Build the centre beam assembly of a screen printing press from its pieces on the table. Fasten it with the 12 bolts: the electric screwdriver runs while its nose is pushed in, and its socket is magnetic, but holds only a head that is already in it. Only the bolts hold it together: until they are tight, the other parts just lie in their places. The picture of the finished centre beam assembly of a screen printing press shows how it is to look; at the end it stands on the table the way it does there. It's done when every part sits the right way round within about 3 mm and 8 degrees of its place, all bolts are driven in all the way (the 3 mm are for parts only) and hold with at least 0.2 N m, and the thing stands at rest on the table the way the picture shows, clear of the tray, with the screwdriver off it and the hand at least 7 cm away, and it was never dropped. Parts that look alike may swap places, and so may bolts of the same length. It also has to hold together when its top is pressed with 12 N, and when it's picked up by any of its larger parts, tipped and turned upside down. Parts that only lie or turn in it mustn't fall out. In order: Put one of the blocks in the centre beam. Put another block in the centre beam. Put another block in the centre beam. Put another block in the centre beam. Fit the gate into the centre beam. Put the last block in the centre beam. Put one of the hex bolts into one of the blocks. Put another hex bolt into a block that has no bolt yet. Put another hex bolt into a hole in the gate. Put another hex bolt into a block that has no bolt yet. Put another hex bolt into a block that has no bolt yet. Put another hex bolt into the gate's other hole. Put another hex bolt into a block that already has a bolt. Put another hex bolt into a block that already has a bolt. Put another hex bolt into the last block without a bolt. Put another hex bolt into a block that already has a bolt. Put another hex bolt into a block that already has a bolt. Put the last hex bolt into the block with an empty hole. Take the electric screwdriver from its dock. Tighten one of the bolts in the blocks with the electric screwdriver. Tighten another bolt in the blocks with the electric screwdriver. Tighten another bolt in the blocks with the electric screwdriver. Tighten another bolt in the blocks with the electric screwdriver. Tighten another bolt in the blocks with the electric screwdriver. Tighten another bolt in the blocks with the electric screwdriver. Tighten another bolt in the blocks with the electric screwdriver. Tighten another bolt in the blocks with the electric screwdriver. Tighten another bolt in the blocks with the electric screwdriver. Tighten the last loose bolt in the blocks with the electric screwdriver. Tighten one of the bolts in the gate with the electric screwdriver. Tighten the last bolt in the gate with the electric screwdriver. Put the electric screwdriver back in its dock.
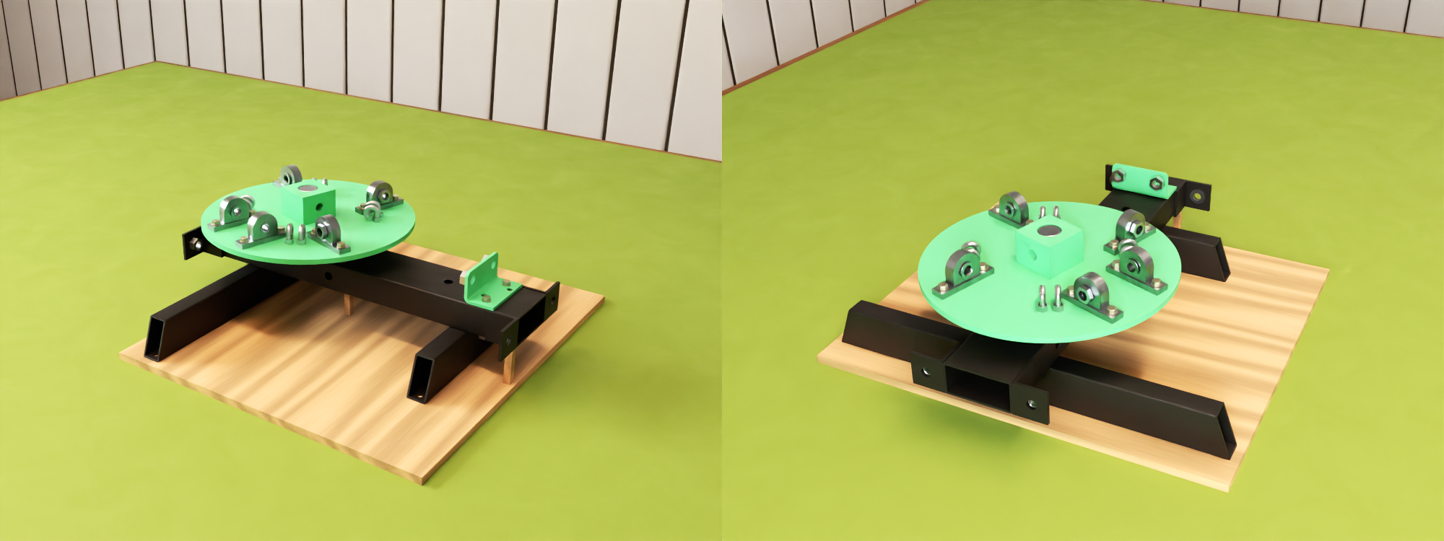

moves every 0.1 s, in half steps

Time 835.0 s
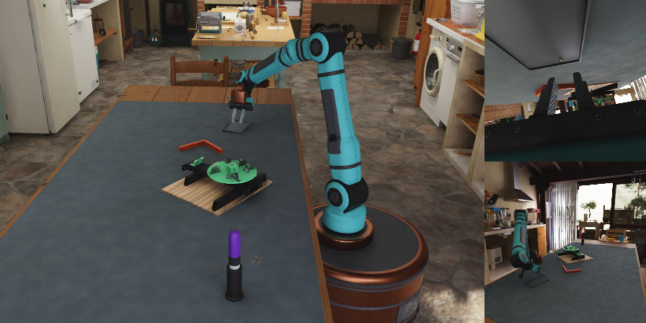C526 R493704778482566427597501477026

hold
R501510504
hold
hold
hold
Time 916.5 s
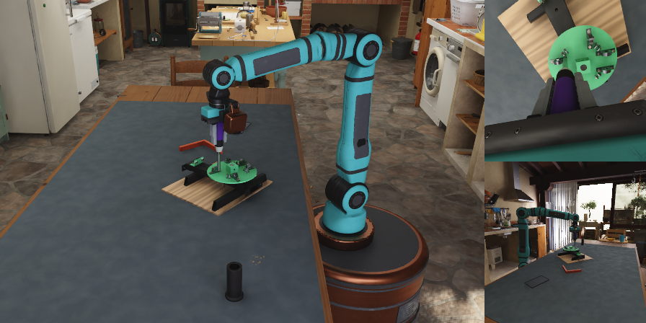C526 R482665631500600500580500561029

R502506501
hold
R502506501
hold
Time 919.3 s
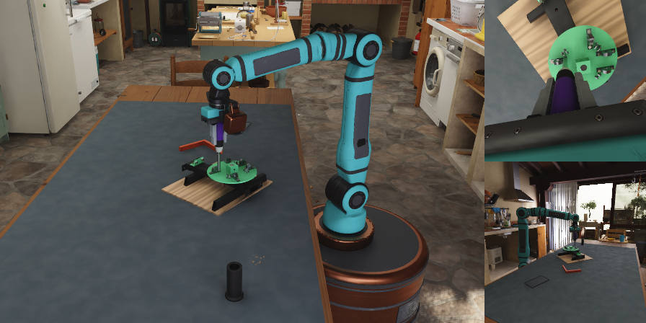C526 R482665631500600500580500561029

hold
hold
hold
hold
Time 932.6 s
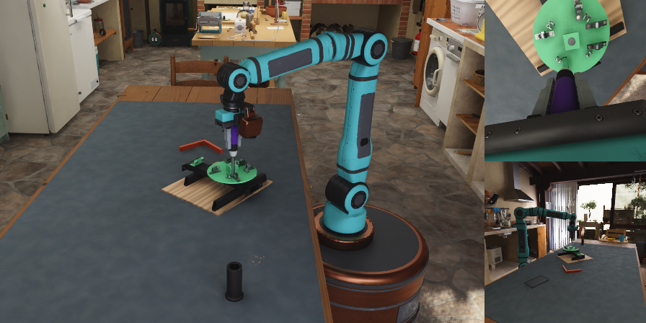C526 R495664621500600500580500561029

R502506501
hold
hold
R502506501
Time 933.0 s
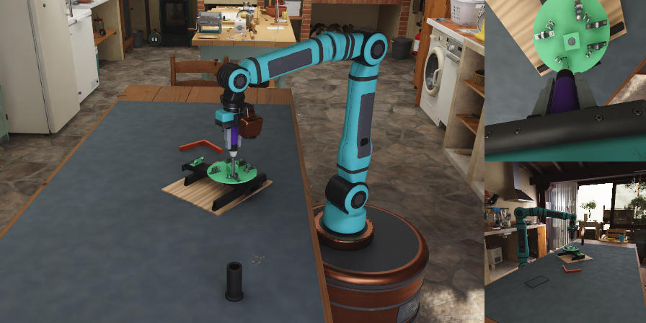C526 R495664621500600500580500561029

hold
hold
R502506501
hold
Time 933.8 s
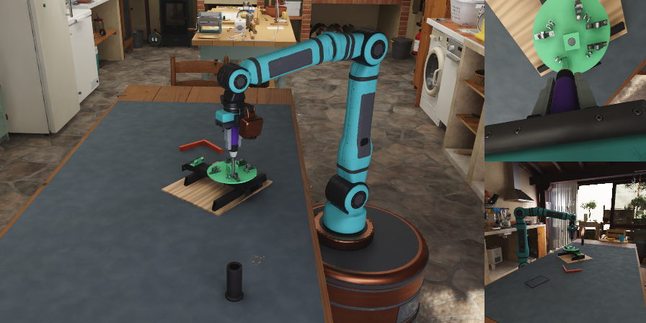C526 R495665621500600500580500561029

hold
hold
R502506501
hold
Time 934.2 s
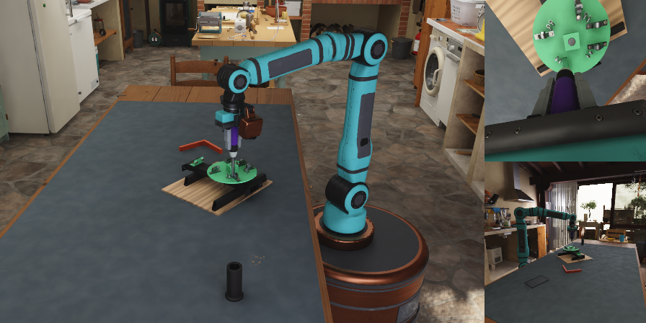C526 R495665621500600500580500561029

hold
R502506501
hold
hold
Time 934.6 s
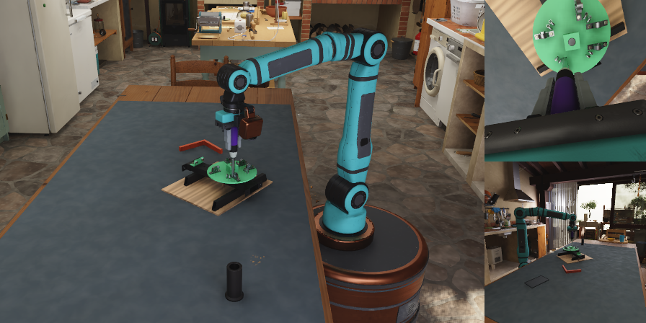C526 R495665621500600500579500561029

R502506501
hold
hold
hold
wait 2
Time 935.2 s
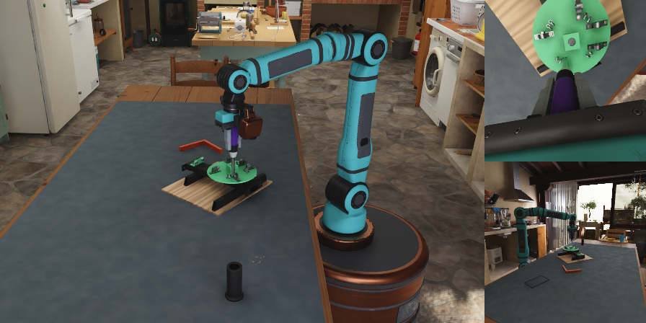C526 R495665621500600500580500561029

hold
hold
hold
hold
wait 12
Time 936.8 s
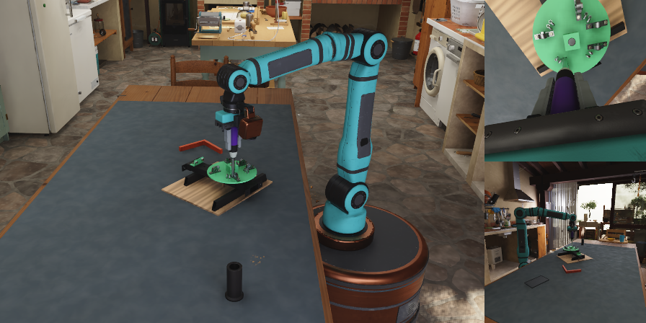C526 R495665621500600500580500561029

hold
hold
hold
hold
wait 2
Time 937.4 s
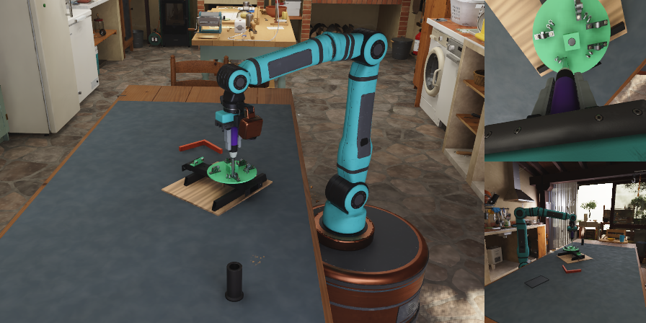C526 R495665621500600500580500561029

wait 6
R502504501
R502496501
R502486501
R502476501
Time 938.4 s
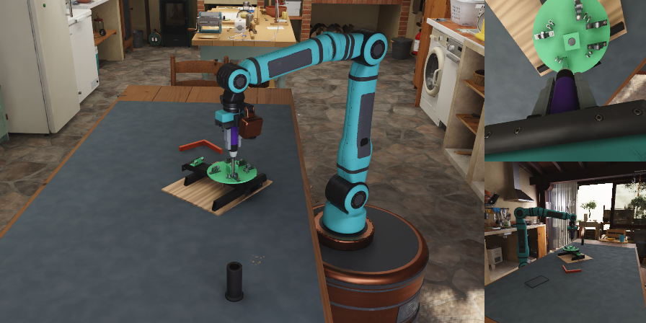C526 R495664621500600500580500561029

R504468501
R504452498
R510448490
R520462473
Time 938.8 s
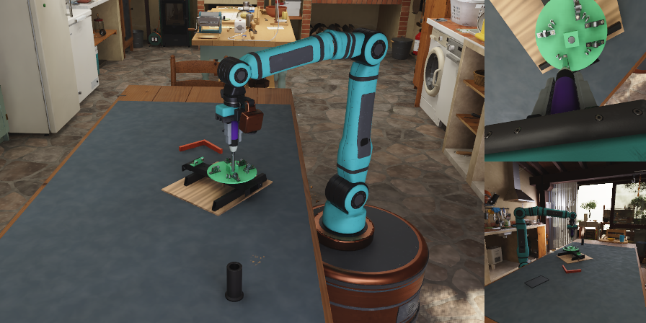C526 R495659620499600500580500561029

R529484462
R529506464
R524520475
R514522488
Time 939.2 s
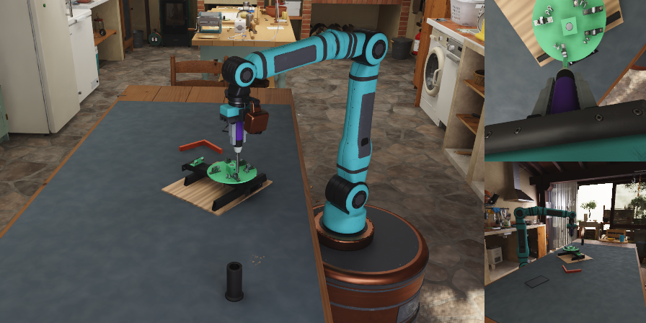C526 R499658615499600500580500561029

R506514495
R503506500
hold
R503500502
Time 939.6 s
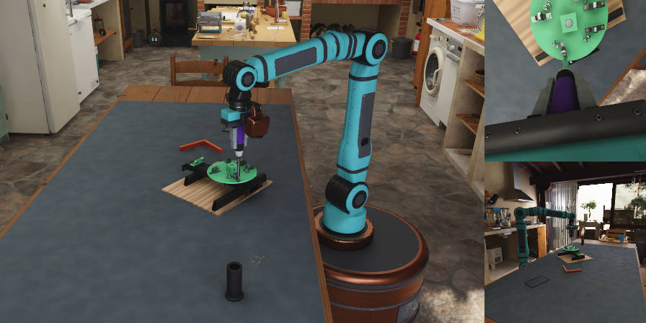C526 R500661614500600500580500561029

hold
hold
R502496501
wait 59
R500500503
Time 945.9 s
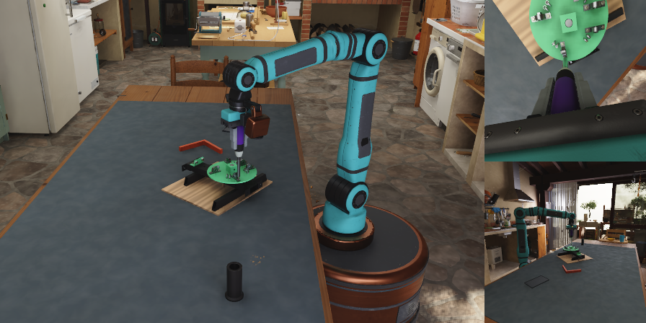C526 R500661614500600500580500561029

R502506504
R502508504
R503508502
R503506502
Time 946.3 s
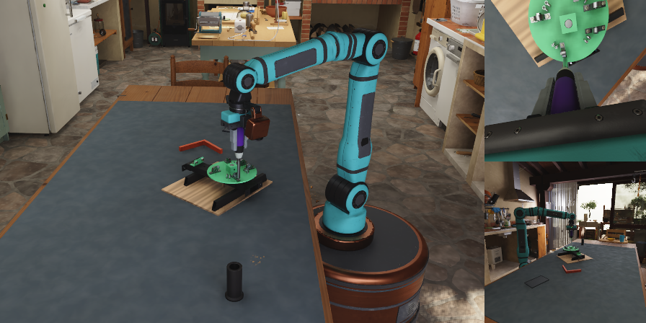C526 R500663614500600500580500561029

R502508501
hold
hold
R502504501
R502504501
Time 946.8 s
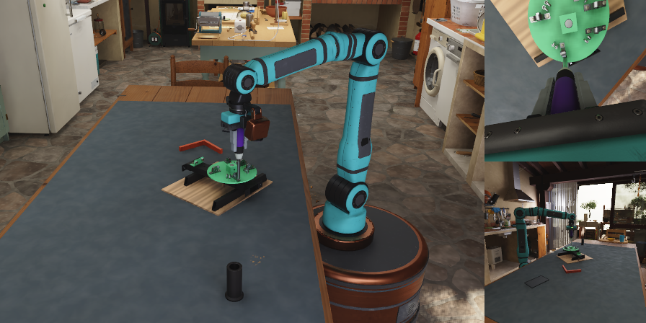C526 R500663614500600500580500561029

R502506501
hold
R502506501
R502506501
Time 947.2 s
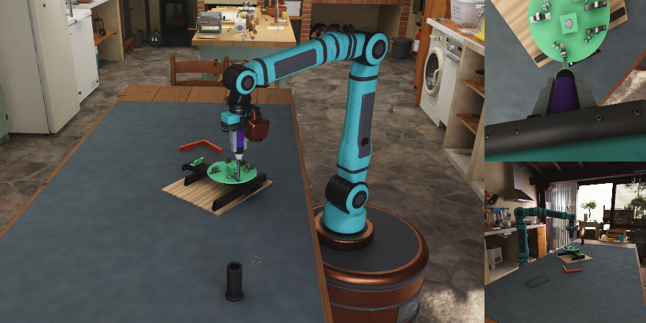C526 R499664614500600500580500561029

hold
hold
R502506501
hold
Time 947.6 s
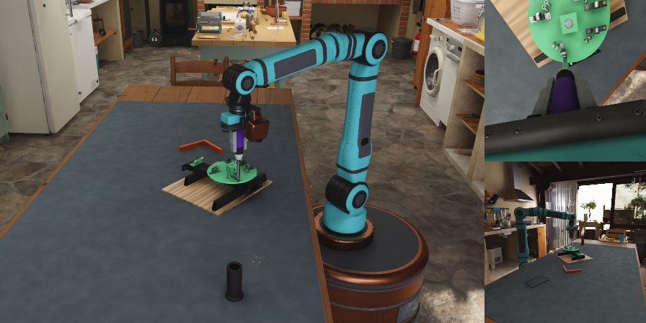C526 R499664614500600500580500561029

hold
R502506501
hold
hold
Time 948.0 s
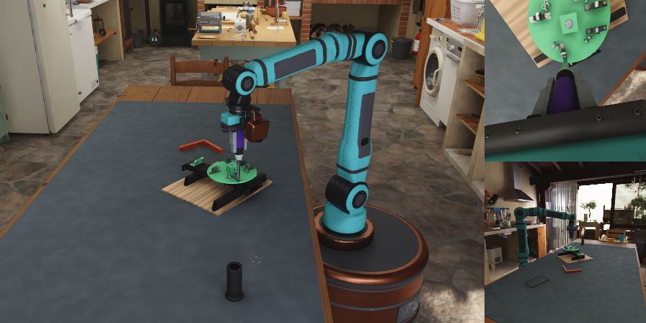C526 R499664614500600500580500561029

hold
R502506501
R502506501
hold
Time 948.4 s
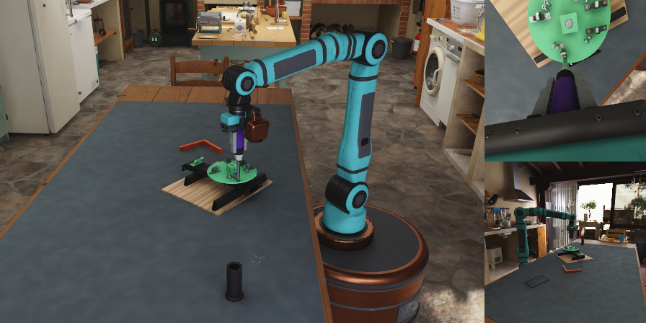C526 R499664614500600500580500561029

R503506502
hold
hold
R502506501
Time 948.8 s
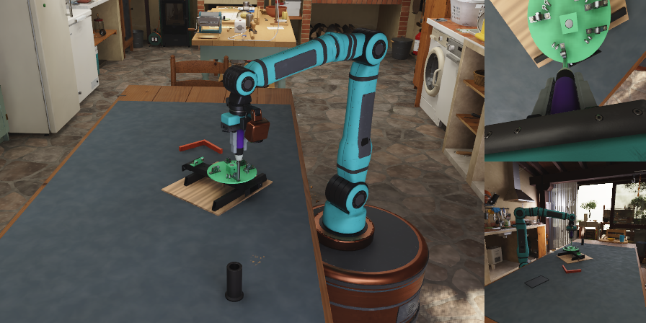C526 R500665614499600500580501561029

hold
hold
hold
R502506501
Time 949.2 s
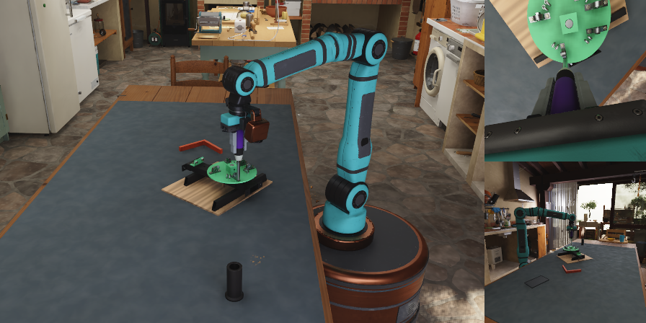C526 R499665614500600500580500561029

hold
hold
hold
R502506501
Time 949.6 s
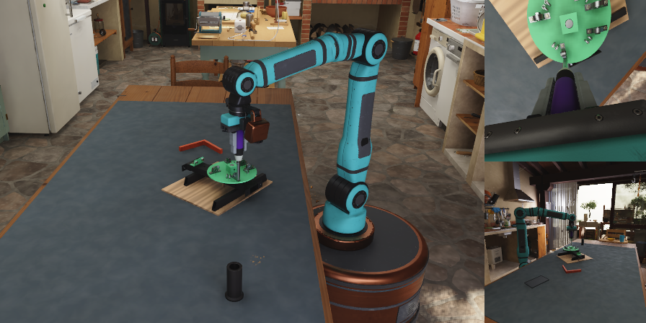C526 R499665614500600500580500561029

hold
hold
R502506501
hold
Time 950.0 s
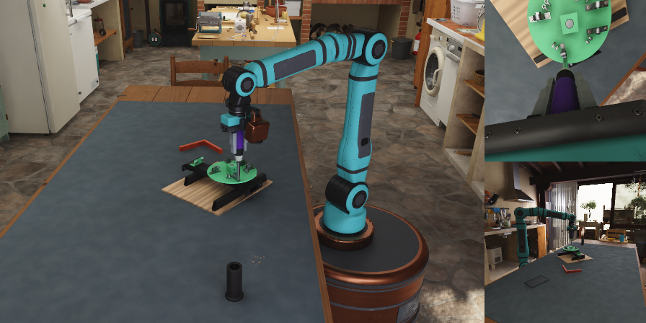C526 R499665614500600500579500561029

hold
hold
hold
hold
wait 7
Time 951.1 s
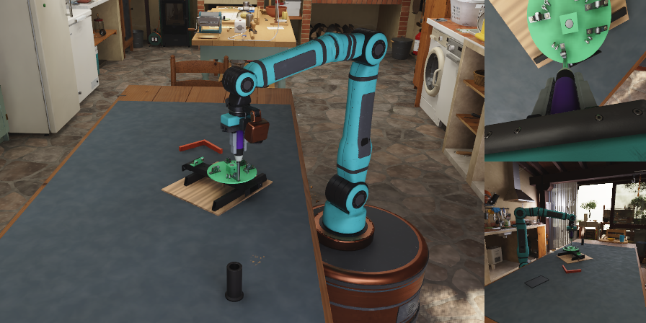C526 R499665614500600500580500561029

hold
hold
hold
hold
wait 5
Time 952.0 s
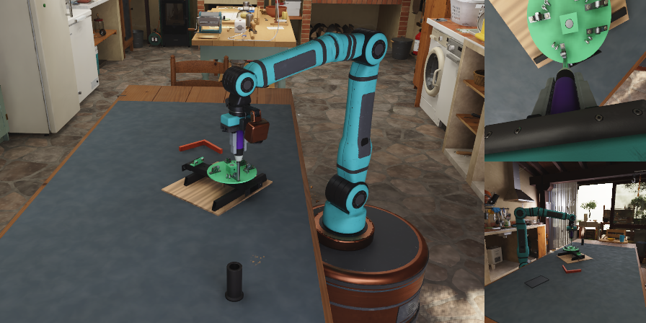C526 R499665614500600500580500561029

hold
hold
hold
hold
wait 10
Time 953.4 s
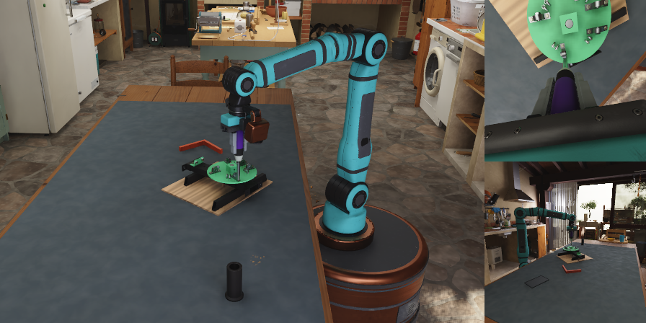C526 R499665614500600500580500561029

hold
hold
hold
hold
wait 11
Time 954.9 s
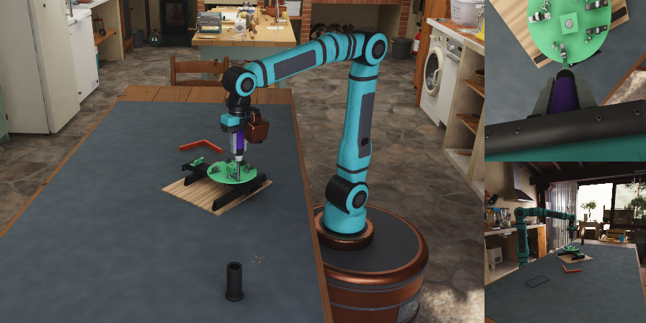C526 R499665614500600500580500561029

hold
hold
hold
hold
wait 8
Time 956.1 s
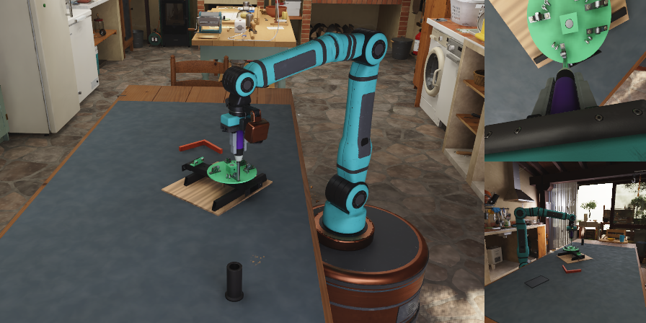C526 R499665614500600500580500561029

hold
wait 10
R503498502
R503488502
R504476501
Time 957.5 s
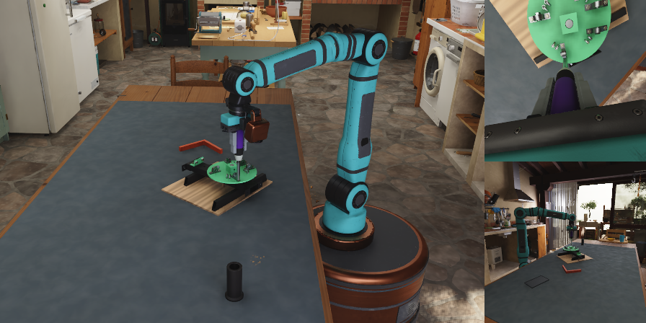C526 R499664614500600500580500561029

R505468504
R507456508
R507450518
R513458540
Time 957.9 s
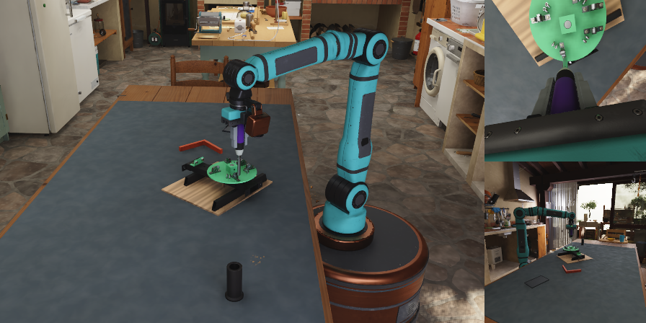C526 R500659615500600500580500561029

R519472567
R525488587
R526500592
R522512574
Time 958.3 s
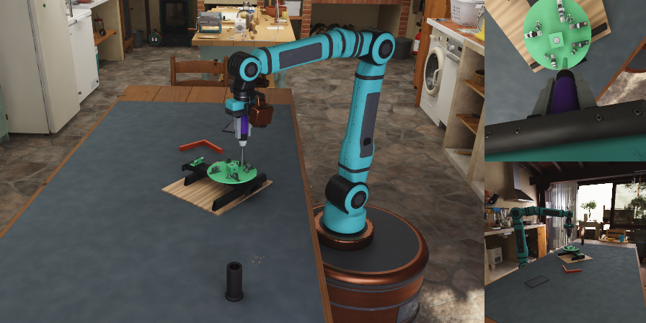C526 R503657627500600500580501561029

R516520552
R510520530
R505514514
hold
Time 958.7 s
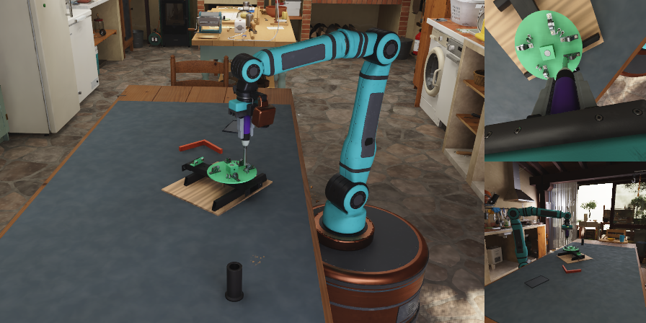C526 R505660633499600500580500561029

R502502501
hold
R502498501
hold
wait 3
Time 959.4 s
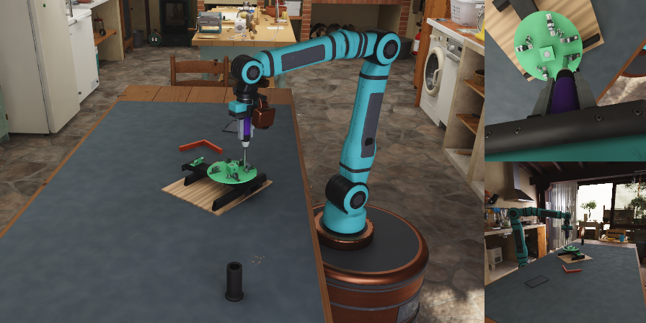C526 R505661633500600500580500561029

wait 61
R502504501
R503510502
hold
hold
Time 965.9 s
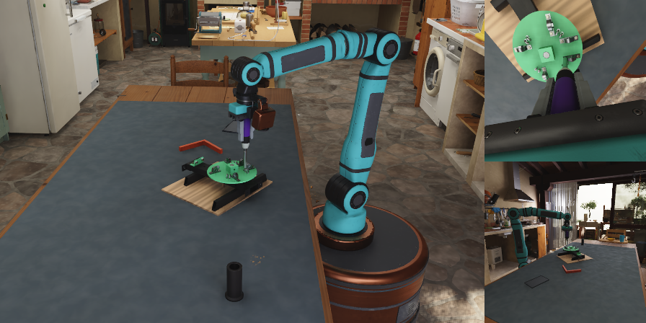C526 R505662634500600500580500561029

R503500500
R502502501
R502504501
R502506501
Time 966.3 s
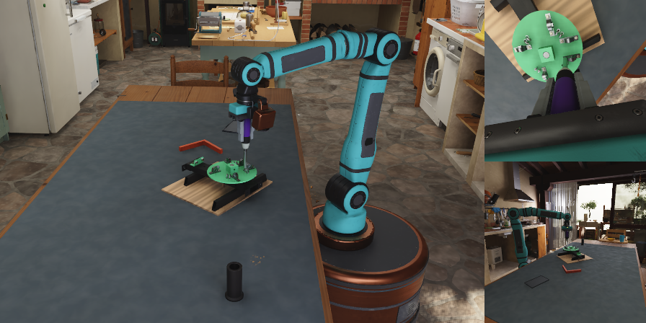C526 R505663634499600500580501561029

hold
R502506501
hold
R502506501
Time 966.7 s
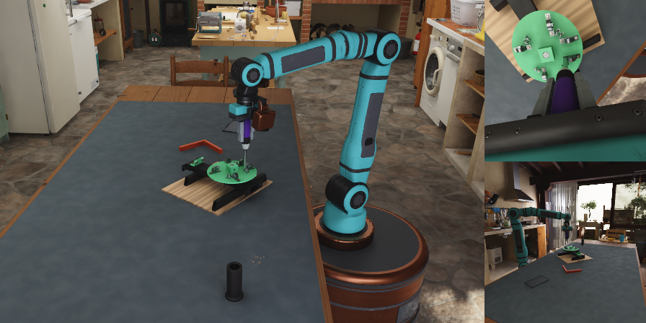C526 R505663634499600500580501561029

R502506501
hold
R502504501
R502506501
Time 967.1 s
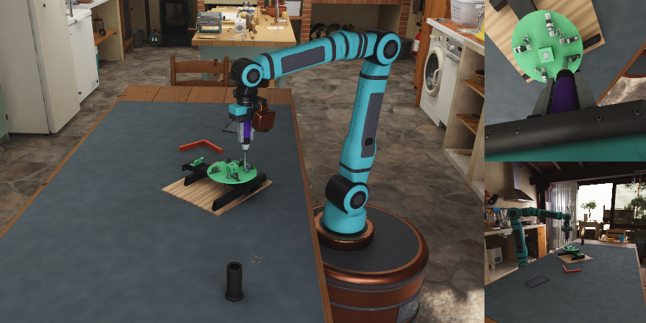C526 R505663634500600500580500561029

hold
R502506501
R502506501
hold
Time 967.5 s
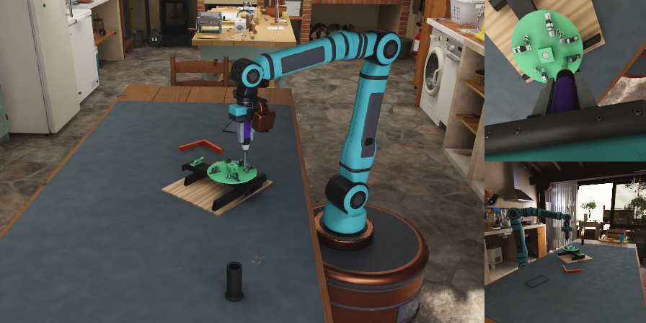C526 R505664634500600500580500561029

R502506501
R502508501
hold
hold
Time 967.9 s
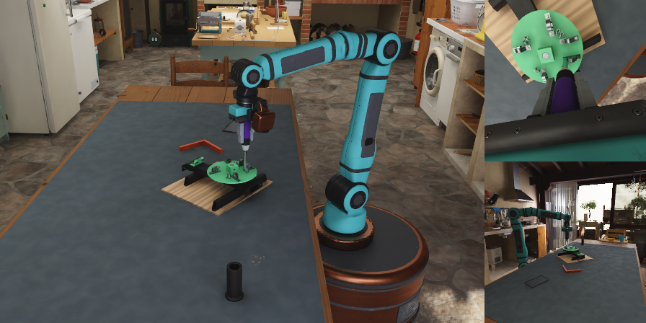C526 R505664634500600500580500561029

hold
hold
R502506501
hold
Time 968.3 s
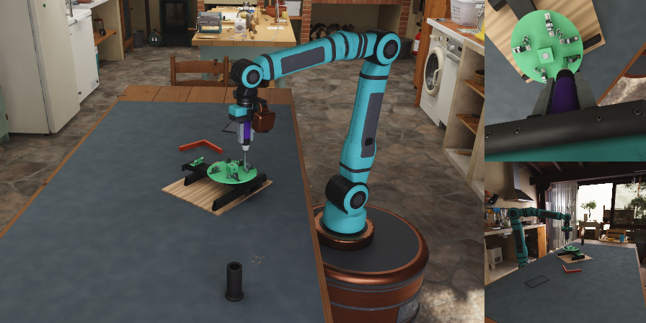C526 R505664634500600500580500561029

R502508501
hold
hold
hold
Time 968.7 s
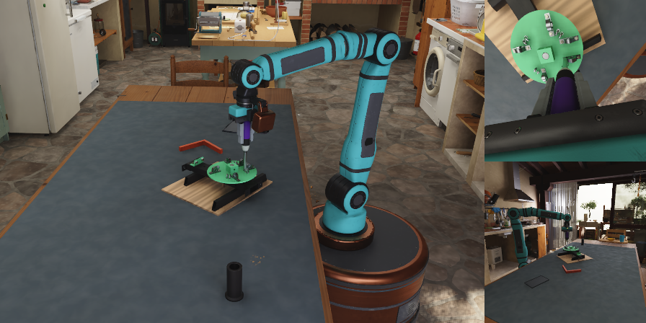C526 R505665634500600500580500561029

hold
R502506501
hold
hold
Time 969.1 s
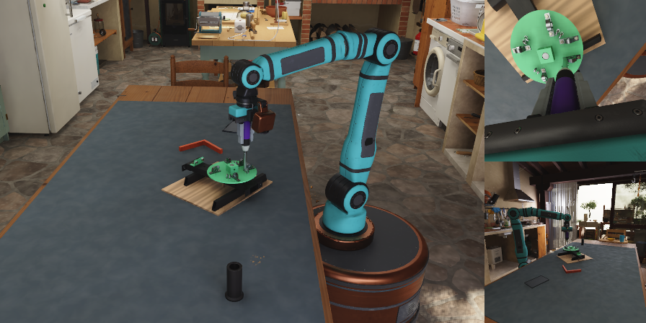C526 R505665634500600500580500561029

R502508501
hold
R502506501
hold
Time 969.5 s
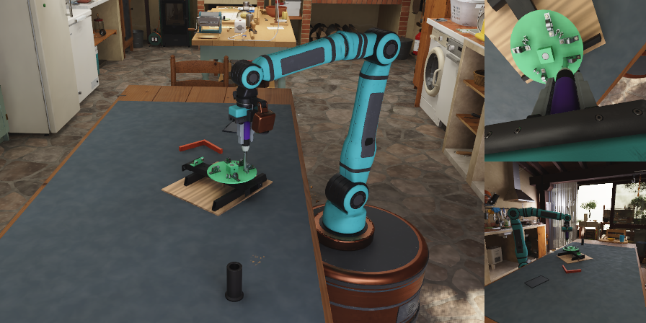C526 R505665634500600500580500561029

R502506501
hold
hold
R502506501
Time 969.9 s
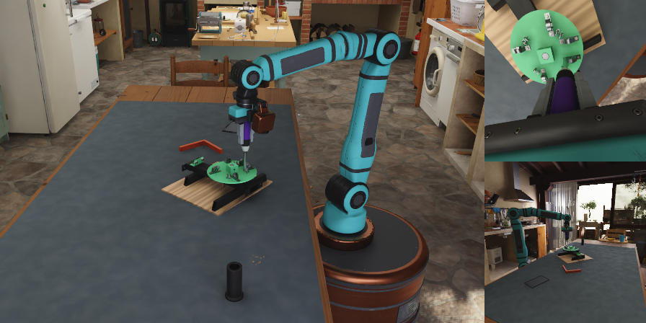C526 R505665634500600500580500561029

hold
R502506501
hold
hold
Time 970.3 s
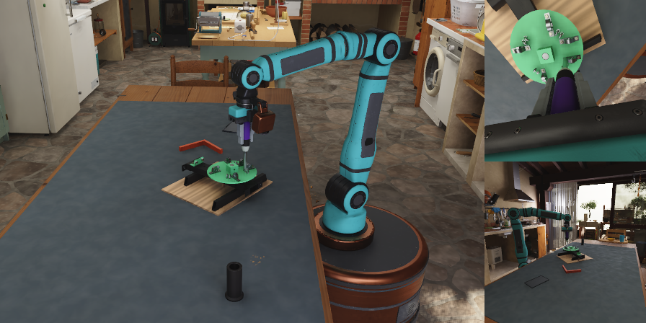C526 R505665634500600500580500561029

hold
hold
hold
hold
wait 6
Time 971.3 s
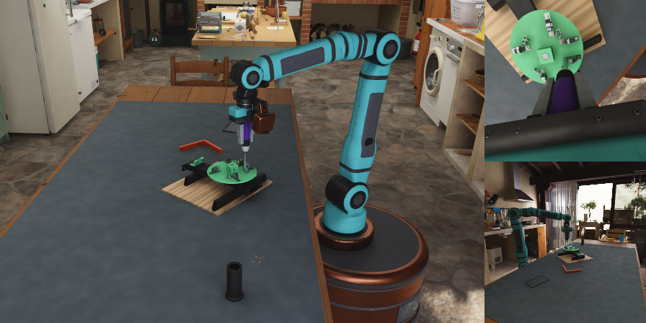C526 R505665634500600500580500561029

hold
hold
hold
hold
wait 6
